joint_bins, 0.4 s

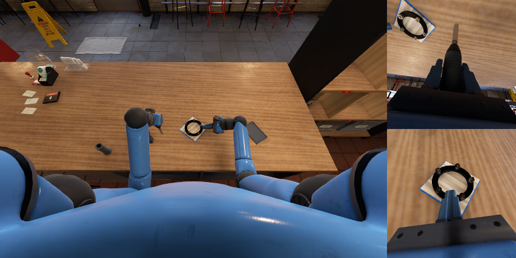R joints 5 8 80 54 -81 74, 522 -73 66, 20 78 -59, 96 -3 28, 0. L joints -5 -2 137 0 -106 1, 463 186 247, 50 -4 -87, 7 100 -1, 38. Torso joints 699. Base. Head 0 62. Camera 94 0 846, 47 0 -88, 0 -100 0

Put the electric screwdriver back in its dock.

128 130 149 91 101 67 81 176 124 137 125 123 131 69 128 128 128 128 128 128
